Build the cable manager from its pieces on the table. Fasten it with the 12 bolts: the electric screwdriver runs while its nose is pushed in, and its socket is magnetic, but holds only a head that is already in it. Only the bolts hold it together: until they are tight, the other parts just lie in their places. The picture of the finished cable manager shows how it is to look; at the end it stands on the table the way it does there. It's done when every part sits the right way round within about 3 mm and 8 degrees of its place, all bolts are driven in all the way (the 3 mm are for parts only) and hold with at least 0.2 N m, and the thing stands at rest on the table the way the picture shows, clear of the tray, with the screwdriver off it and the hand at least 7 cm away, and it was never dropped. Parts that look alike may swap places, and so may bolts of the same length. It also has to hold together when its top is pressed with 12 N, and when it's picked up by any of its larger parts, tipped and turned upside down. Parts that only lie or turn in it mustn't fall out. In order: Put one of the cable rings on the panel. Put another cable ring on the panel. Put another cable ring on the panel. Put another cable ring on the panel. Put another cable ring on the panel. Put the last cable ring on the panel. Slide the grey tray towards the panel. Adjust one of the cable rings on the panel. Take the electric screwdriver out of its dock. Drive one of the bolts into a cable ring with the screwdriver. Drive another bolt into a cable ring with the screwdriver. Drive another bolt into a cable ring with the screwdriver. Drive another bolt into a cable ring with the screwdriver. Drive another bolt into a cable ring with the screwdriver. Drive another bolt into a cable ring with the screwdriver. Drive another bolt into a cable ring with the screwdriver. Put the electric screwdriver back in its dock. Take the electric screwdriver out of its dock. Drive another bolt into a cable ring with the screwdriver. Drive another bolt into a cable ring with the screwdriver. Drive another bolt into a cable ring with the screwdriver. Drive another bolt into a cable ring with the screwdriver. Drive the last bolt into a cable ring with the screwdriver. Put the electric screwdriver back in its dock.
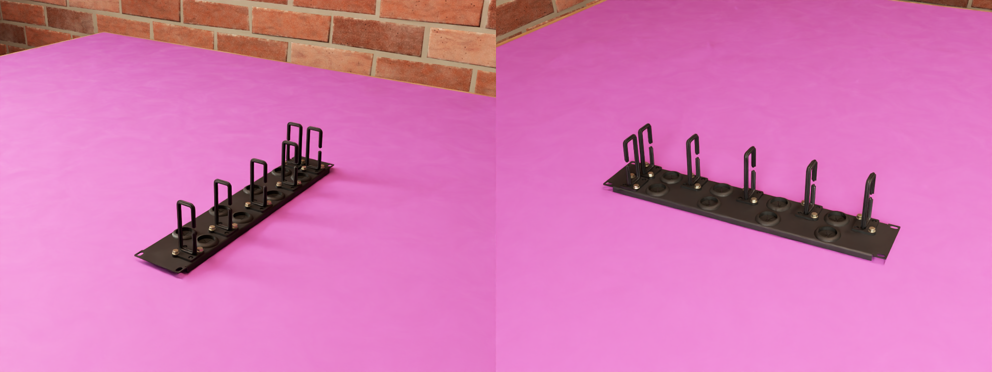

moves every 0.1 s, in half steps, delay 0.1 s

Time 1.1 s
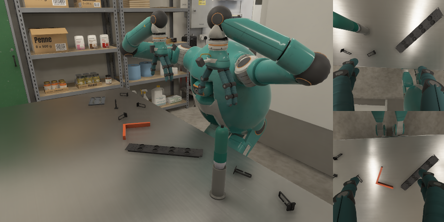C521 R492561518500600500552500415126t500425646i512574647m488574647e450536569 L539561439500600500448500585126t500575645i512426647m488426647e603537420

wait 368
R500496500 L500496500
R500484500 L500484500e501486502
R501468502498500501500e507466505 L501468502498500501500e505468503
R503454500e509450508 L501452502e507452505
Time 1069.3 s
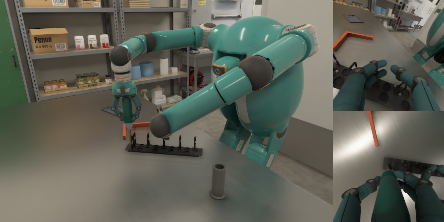C521 R461590466504600502600496503026t500478645i512520646m488521646e476528537 L499604465507547588597478504007t500513646i512488647m488489646e557537408

R500512503
Lm500489504
hold
Lm500488504
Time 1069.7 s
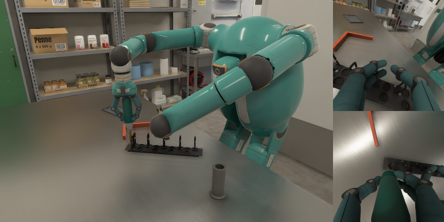C521 R461590466504600502600496503026t500478645i512520646m488521646e476528538 L499604465508547588597478504007t500513646i512488647m488489646e557537408

hold
hold
R500510500
hold
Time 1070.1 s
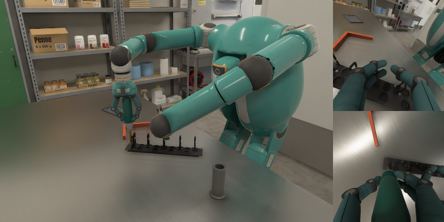C521 R461590466504600502600496503026t500478645i512520646m488522646e476528538 L499604465508547588597478504007t500513646i512488647m488489647e557537408

hold
Lm500487503
hold
hold
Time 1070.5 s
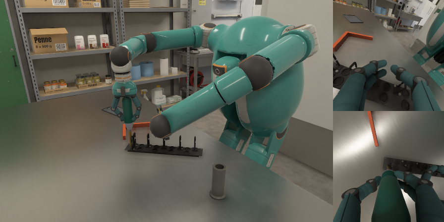C521 R461590466504600502600496503026t500478645i512520646m488522646e476528537 L499604465508547588597478504007t500513646i512488647m488489646e557537408

hold
R498506501
R498502501
R498496501
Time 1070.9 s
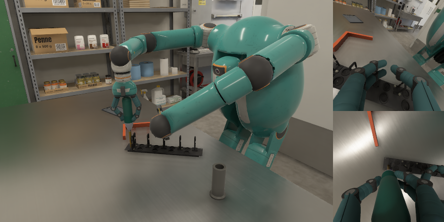C521 R461590466504600502600496503026t500478645i512520646m488522646e476528537 L499604465508547588597478504008t500513646i512488647m488489646e557537408

R497486500 Lm500487504
R494474499
R490454500m500478491 Lm500486504
R490440503 L498506501
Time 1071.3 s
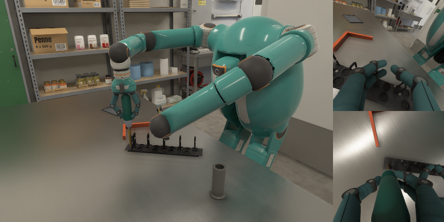C521 R460586466504600502600496503026t500478645i512520646m488522646e476526537 L499604465508547588597477503007t500513646i512488647m488489646e557537408

R491440502 L498500501
R494454499 L498490501
R496472498 L497482500
R497488500 L498480501m500497501
